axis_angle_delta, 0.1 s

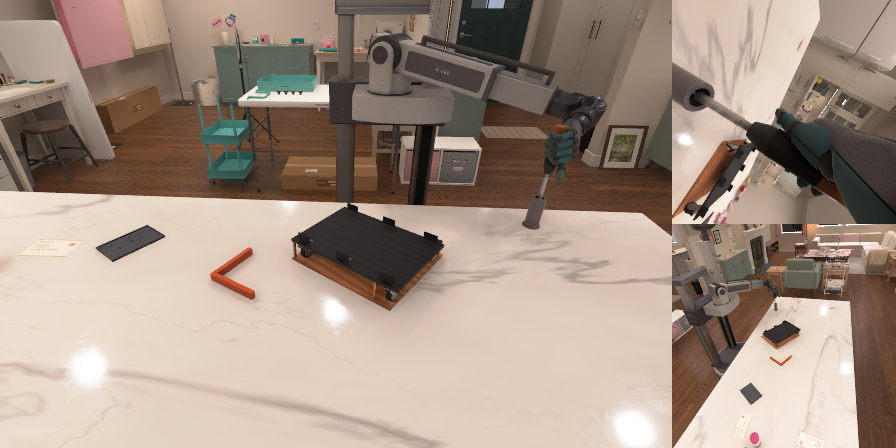R 469 383 222, 16 -95 -28, 98 19 -9, 0, tips 65 96 79, 21 40 86, 5 32 79, -11 31 74, -28 37 71. Base. Camera 1439 -45 573, -85 -9 -52, -10 99 -1

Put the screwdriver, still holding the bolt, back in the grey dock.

position: 0.0 0.0 -0.3; rotation: 0.94 0.33 0.02 0.4; thumb: -0.1 -0.1 0.2; index: 0.0 -0.1 -0.6; middle: 0.0 0.0 -0.7; ring: 0.0 0.0 -0.5; little: 0.0 -0.1 -0.2
